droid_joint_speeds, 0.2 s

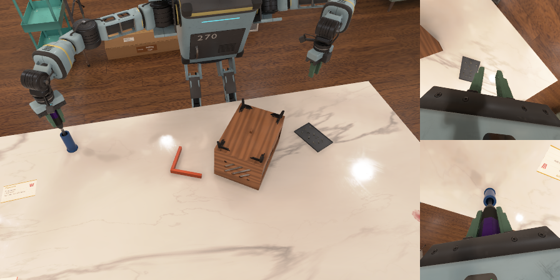R joints 123 75 -99 48 -87 88 -61, 440 -733 173, 1 0 -100, 56 -83 1, 29. L joints 148 67 -115 115 102 -88 74, 440 349 237, 0 0 -100, -48 88 0, 26. Torso joints 406. Base. Camera 1421 -304 1082, -63 13 -76, 20 98 -1

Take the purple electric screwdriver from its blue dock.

[0.38, -0.02, 0.15, -0.01, -0.28, 0.46, 0.00, 1.00, 0.00, 0.01, 0.00, 0.00, 0.00, 0.00, 0.00, 0.76, 0.000, 0.000, 0.000, 0.00]
